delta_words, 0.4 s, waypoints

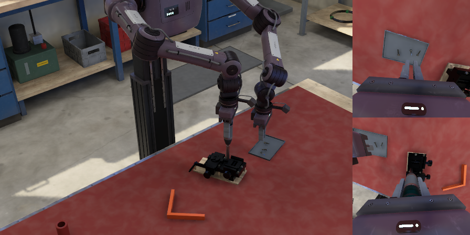R 139 1077 1495, 0 100 -1, -32 -1 -95, 34. L 285 1190 1609, 0 100 0, -40 0 -92, 9. Base. Camera 1263, -3 56 83, 100 5 0

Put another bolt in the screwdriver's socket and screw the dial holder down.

R down 8 away 2 tipaway 0 close 34 L down 18 ccw 8 open 1 B500500500
